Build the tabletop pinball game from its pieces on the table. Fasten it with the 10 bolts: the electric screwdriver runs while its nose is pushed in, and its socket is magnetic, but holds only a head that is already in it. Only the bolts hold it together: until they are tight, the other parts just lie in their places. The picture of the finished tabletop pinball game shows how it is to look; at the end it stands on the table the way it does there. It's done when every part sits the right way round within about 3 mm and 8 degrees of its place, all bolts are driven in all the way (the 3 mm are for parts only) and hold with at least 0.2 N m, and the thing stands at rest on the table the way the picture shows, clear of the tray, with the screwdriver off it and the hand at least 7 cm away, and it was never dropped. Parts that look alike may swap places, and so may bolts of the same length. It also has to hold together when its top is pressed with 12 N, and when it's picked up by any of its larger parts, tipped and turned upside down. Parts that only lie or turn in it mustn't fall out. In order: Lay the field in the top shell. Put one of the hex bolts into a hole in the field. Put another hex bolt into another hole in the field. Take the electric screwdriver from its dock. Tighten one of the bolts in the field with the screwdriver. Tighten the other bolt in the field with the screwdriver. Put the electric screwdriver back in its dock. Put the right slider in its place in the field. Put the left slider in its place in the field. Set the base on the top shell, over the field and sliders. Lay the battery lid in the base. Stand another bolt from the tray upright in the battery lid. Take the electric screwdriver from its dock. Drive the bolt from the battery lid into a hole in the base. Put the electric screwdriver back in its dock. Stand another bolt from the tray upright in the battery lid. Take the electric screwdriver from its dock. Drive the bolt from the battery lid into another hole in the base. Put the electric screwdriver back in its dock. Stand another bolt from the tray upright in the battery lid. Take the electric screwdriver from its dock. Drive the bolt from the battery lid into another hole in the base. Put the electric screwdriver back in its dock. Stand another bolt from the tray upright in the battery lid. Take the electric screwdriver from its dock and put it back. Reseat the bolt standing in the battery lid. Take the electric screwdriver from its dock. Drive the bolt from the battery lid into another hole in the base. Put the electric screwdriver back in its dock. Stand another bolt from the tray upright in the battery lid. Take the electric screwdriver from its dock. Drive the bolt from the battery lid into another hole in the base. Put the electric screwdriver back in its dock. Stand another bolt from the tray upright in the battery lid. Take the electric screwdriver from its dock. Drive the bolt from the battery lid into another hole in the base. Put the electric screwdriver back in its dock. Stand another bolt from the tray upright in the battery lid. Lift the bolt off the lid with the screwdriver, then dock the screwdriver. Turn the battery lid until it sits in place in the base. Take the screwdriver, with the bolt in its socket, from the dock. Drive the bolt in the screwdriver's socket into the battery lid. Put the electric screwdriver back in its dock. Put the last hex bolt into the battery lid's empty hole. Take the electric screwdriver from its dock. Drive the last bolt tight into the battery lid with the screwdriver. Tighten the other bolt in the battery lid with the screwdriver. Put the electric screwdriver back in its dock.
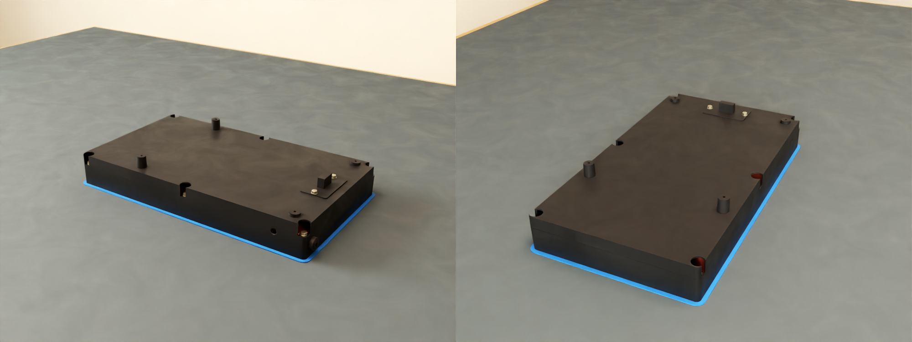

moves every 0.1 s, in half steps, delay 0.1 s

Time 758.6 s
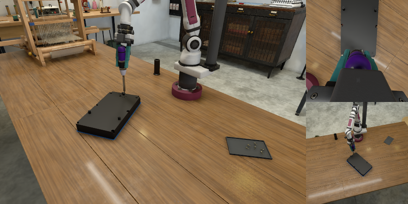C532 R467588466489595470407501537034

hold
hold
hold
hold
hold
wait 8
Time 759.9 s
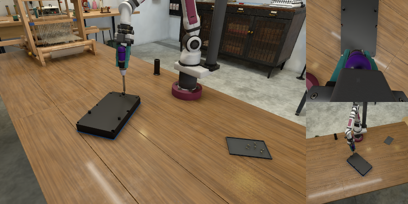C532 R467588466489595470407501537034

hold
hold
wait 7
R494496495
R483496485
R472494468499502502500
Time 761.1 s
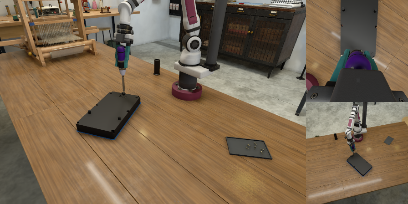C532 R466588465489595470407501537034

R458492447498504504500
R447492432497504505500
R439492426497504505500
R438492423496504507500
R440492424495504506500
